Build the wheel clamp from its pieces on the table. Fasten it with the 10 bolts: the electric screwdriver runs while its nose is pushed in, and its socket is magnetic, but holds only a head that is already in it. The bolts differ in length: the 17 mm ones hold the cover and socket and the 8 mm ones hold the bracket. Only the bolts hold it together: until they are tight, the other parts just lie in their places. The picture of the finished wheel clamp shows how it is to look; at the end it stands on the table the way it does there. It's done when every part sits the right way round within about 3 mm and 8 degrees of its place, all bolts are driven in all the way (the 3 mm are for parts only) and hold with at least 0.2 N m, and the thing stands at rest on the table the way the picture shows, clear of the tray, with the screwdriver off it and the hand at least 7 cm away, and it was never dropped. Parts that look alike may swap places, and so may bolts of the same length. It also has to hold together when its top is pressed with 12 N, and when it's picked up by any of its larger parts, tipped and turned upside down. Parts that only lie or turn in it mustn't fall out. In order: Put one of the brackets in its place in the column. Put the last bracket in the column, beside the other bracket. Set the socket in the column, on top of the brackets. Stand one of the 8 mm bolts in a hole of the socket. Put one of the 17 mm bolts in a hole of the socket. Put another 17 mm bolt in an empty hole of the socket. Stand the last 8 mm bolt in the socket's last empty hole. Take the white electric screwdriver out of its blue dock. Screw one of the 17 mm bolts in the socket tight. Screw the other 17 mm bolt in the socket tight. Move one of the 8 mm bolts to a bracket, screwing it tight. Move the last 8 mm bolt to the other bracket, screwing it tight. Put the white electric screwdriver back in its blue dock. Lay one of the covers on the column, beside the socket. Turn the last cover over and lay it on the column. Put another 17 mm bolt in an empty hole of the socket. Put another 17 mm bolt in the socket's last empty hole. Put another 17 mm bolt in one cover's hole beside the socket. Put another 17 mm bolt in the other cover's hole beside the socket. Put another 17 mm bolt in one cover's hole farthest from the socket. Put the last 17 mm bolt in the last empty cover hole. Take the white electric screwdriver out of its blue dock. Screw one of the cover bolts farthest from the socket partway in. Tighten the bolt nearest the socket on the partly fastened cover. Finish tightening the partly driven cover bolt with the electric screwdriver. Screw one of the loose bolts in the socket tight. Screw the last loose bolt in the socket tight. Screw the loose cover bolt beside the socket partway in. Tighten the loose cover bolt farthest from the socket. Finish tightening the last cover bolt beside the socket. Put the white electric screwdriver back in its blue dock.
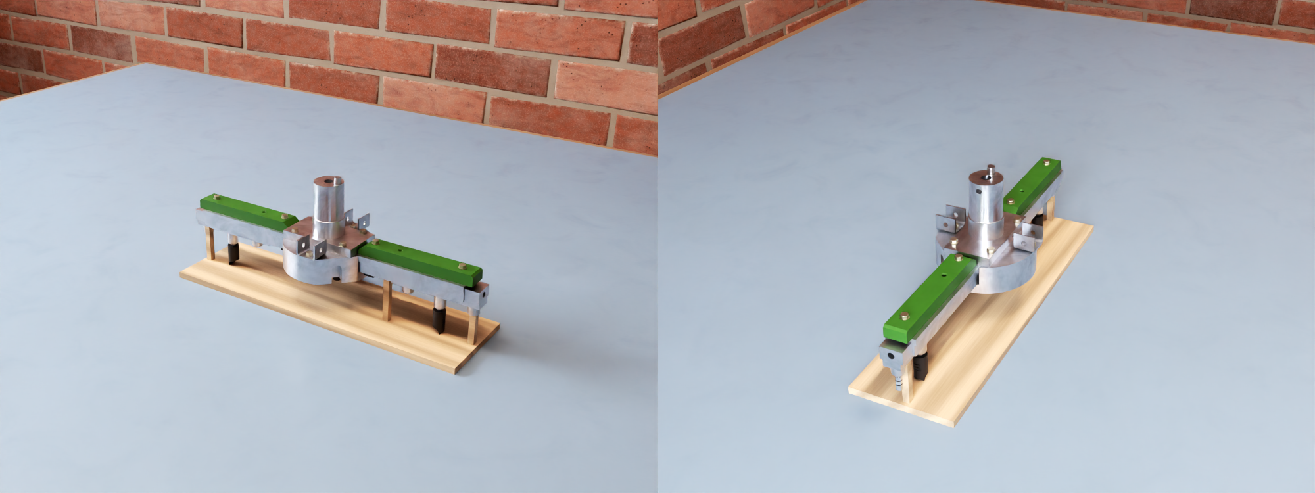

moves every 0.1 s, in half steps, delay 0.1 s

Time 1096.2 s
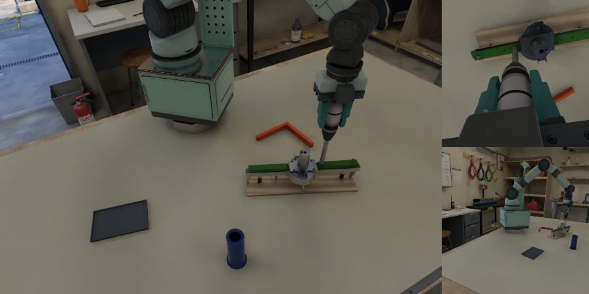C543 R563613390500600499400500500036e510507430

hold
hold
hold
hold
hold
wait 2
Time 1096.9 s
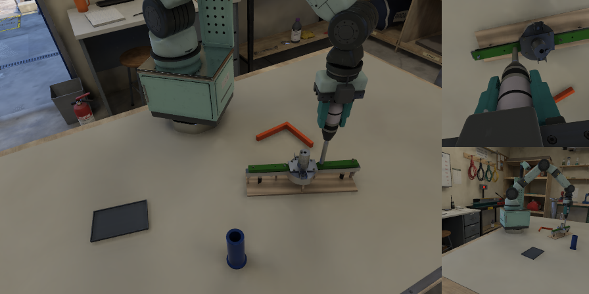C543 R563613390500600499400500500036e510507430

R500492500
R500488500
R500482500
R499482502
R500484500
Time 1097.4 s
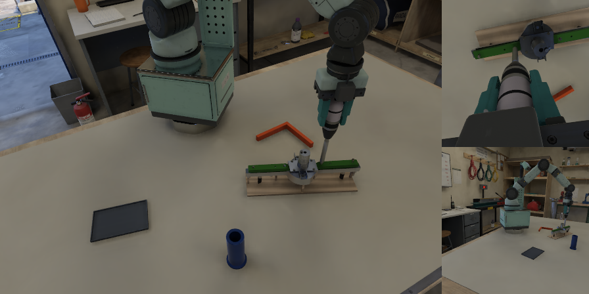C543 R563611390500600500400500500036e509506430

R506488499
R517488497
R530488498
R545488497
R557488495
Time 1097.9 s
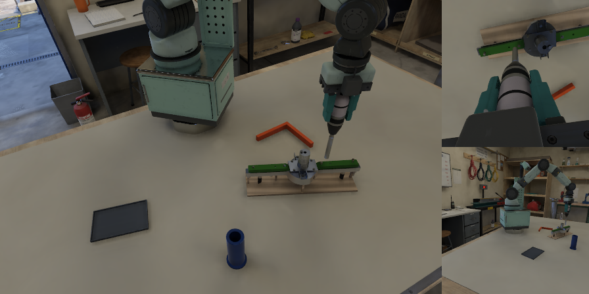C543 R567608390500600500400500500036e510506430

R560492492
R558496493
R545500494
R533500498
R517500499
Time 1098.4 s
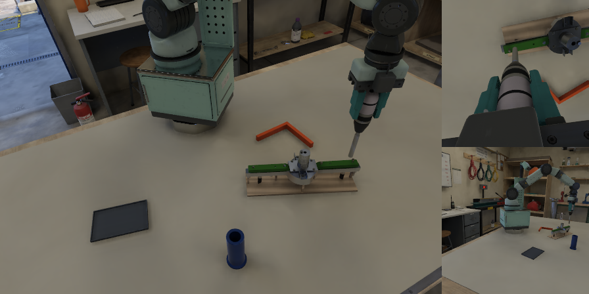C543 R581606388500600500400500500036e519515429

R507502500
hold
hold
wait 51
R499500502
R501504506
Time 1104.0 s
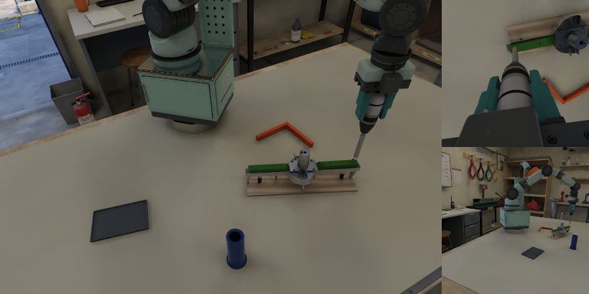C543 R584607388500600500400500500036e520517429

R502504508
R501506510
R500506507
R501506506
R501506503
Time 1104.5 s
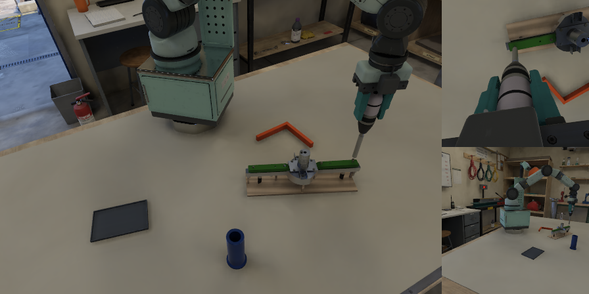C543 R584609390500600500400500500036e521516430

R499506502
R500504500
R500502500
R500502500
R500502500
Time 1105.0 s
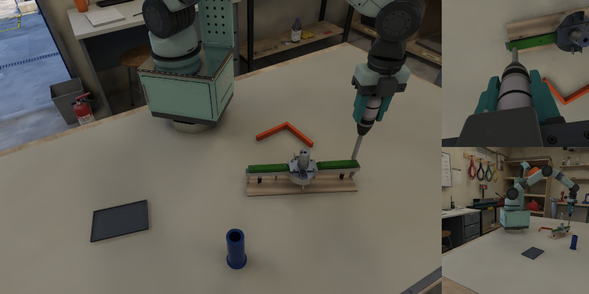C543 R584611390500600500400500500036e521517429

R502502501
hold
R500500500
R500500500
R500502500
